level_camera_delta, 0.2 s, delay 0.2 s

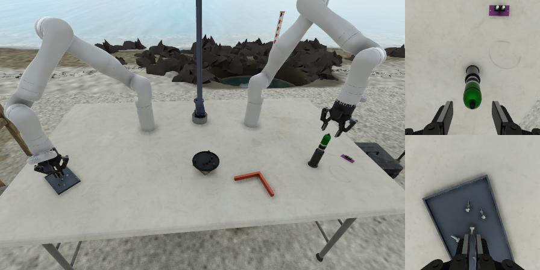R -632 696 586, 0 100 0, -85 0 -53, 7. L 586 515 702, 0 100 0, 58 0 -81, 52. Camera 741, 1 62 78, 100 -2 0

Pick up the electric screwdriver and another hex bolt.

R500507501500498500501 L500511500
